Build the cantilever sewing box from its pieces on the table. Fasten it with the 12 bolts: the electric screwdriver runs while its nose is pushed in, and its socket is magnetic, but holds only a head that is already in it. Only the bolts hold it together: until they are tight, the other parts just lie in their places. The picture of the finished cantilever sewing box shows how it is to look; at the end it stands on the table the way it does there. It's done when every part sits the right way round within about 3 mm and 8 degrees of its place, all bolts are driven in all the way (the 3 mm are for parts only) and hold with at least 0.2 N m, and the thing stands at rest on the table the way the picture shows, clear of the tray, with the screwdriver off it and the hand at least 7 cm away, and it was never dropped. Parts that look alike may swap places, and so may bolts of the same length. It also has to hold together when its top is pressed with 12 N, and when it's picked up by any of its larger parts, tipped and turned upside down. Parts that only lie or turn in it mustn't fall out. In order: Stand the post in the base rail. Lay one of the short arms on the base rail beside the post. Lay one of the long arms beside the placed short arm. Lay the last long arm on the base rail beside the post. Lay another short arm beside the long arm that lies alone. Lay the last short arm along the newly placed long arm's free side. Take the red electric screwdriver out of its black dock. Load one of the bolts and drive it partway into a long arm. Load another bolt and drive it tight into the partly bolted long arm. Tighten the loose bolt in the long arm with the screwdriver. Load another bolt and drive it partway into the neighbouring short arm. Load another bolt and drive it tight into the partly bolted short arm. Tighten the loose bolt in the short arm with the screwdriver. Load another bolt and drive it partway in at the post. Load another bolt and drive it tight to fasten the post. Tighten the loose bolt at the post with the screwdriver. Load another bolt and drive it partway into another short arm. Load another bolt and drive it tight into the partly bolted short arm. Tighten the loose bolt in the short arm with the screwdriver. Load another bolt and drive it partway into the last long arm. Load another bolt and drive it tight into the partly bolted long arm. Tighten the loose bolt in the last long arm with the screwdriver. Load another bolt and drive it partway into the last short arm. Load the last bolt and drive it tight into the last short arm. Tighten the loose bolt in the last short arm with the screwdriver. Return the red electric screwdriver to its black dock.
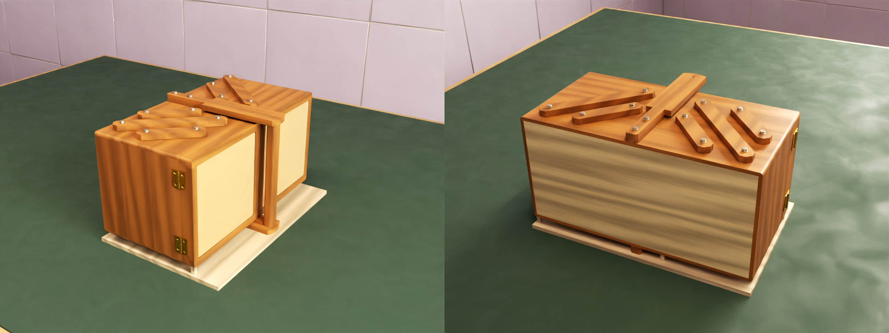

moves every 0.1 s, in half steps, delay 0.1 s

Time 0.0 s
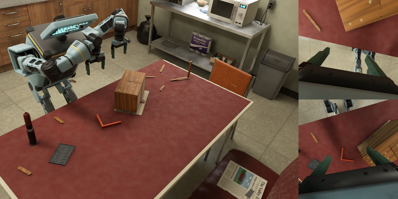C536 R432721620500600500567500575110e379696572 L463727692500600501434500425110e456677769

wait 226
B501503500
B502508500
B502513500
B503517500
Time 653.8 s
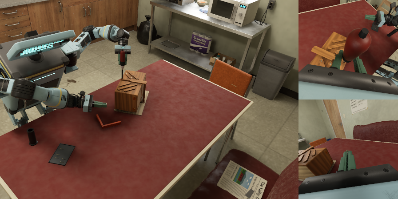C536 R457742560599511507507500400002e365687510 L473720648505569428400501493033e405700725

hold
L499508502
hold
hold
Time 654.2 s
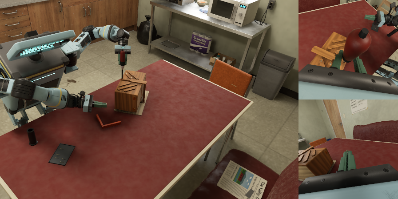C536 R457742560599511507507500400002e365687510 L473720648505569428400501493033e405700725

L500508500
hold
hold
hold
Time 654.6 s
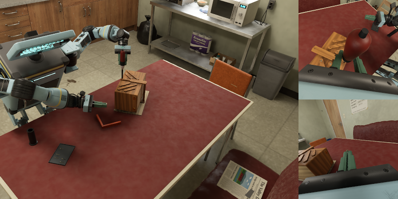C536 R457742560599511507507500400002e365687510 L473720648506569428400500492033e405700725

L498508499
hold
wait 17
L500506500
L500498500
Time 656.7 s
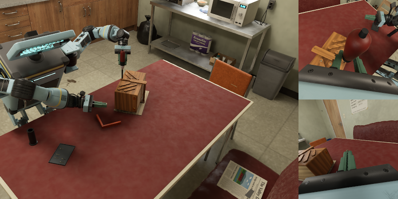C536 R457742560599511507507500400002e365687510 L473720648506569428400501493033e405700725

L500490500
L501482498
L499468497
L496456488
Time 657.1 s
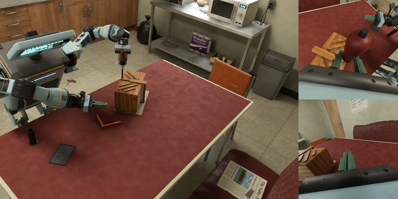C536 R457743560599511507507500400002e365688510 L473718648505570428400500493033e406700725

L495448473
L492448448
L489450427
L485460415
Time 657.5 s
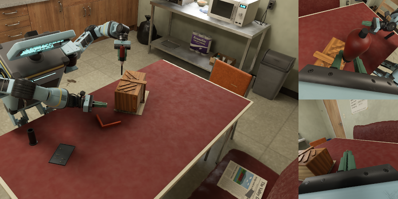C536 R457742560599511507507500400002e365687510 L472708641505570429400500493033e411698723

L482470412
L483476410
L484478411
L484482417
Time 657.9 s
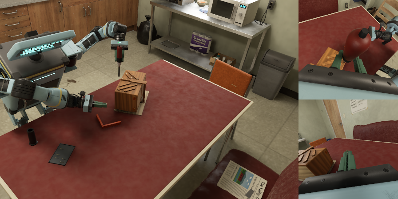C536 R457742560599511507507500400002e365687510 L469701622505570429400500493033e424697717

L485484426
L484486428
L487488427e603576396
L488490423e587554389
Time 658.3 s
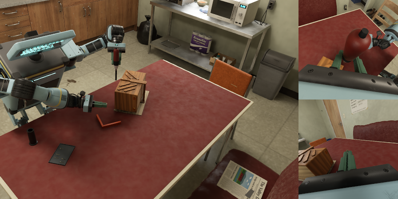C536 R457742560599511507507500400002e365687510 L465698605505570429400500493033e444707703

L485490415
L480492407
L478492404
L480500405
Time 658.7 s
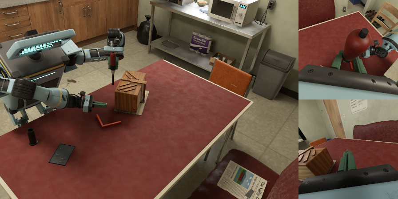C536 R457742560599511507507500400002e365687510 L462696587505570429400500493033e461715677

L483508408
L482516412e515502427
L484530423
L489540438
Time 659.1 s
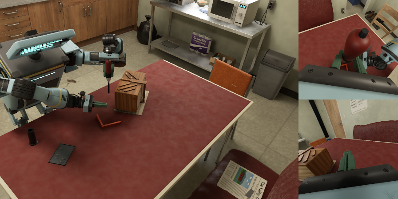C536 R457742560599511507507500400002e365687510 L459697568505570429400500493033e466716657

L496540464e500530477
L500534487
L500520500
hold
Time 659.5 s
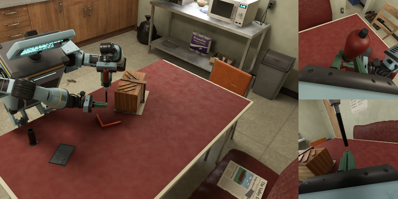C536 R457743559599511507507500400002e365687510 L457706557505570428400500493033e467721651

hold
L500498500
R500500500
hold
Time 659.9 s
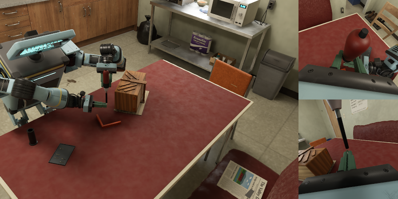C536 R457742560599511507507500400002e365687510 L457707557505570428400500493033e466721652

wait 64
R500496500
R500492500
R499488497
R499490497
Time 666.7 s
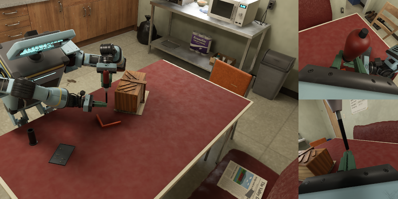C536 R457741560599511507507500400002e365687510 L457707557505570428400500493033e466721652

R499490497
R501488498
R501486498
R501486498
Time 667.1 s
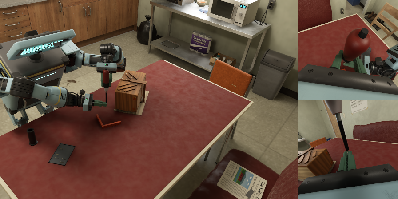C536 R457740559599512507507500400002e364685509 L457706557505569428400500493033e466721652

R500488500
R501490503
hold
R497494501
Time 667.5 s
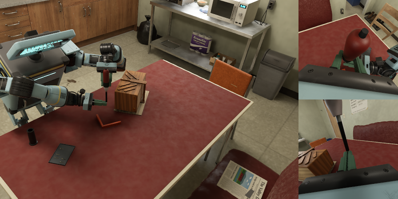C536 R457739559599512507507500400002e364684509 L457706557505569428400500493033e466721652

hold
R500498500
R502500501
R502502501
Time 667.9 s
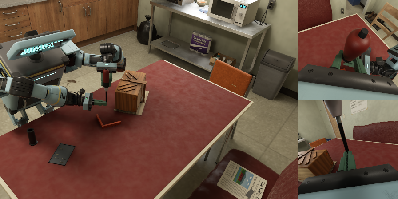C536 R457739559599511507507500400002e364684509 L457706557505569428400500493033e466721652

R499504502
R499506502
R499506502
hold
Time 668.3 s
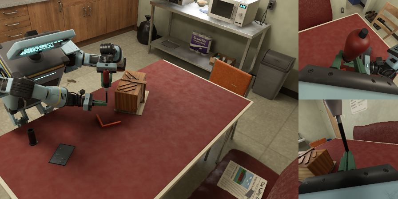C536 R457740559599511507507500400001e364685509 L457707557505570429400500493033e466721652

hold
hold
hold
hold
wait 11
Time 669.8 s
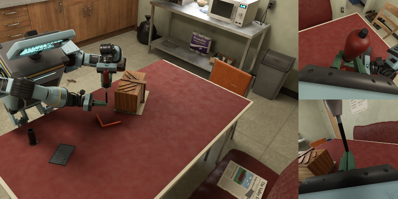C536 R457740559599511507507500400001e364686509 L457707557505570429400500493033e466721651

hold
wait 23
R500500500500500500514
R500502500500500500510
hold
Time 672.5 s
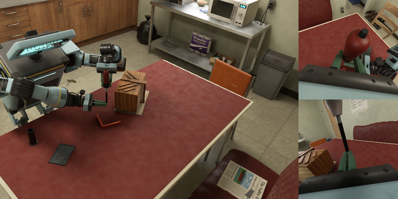C536 R457740559599511507507501400011e364686509 L457707557505570429400500493033e466721651

R492502499
R479504499
R467510481512508502500 L500490500
R459516457533520508503e477514464 L499476502
